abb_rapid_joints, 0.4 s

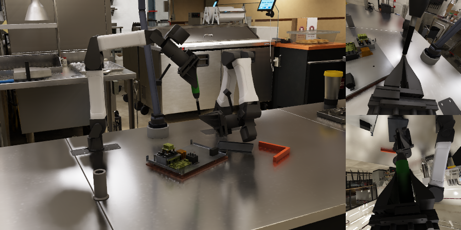R joints 69 0 83 48 91 1, 209 81 1022, 28 69 -66, -93 38 0, 30. L joints 6 20 134 76 14 38, 220 109 888, -29 -94 -15, -96 30 0, 1. Camera 1538 -589 1307, -89 38 -26, 40 92 -2
T_ROB_R: MoveAbsJ [69.0,-0.1,83.4,48.3,91.0,0.6], vmax, fine, tool0;
T_ROB_R: g_MoveTo 30.4;
T_ROB_L: MoveAbsJ [6.3,20.2,134.3,76.4,13.9,38.4], vmax, fine, tool0;
T_ROB_L: g_MoveTo 1.4;

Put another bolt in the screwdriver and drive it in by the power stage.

T_ROB_R: MoveAbsJ [69.0,-0.2,84.0,47.7,91.0,0.8], vmax, fine, tool0;
T_ROB_R: g_MoveTo 20.3;
T_ROB_L: MoveAbsJ [6.2,20.2,134.3,76.1,14.4,38.4], vmax, fine, tool0;
T_ROB_L: g_MoveTo 0.0;
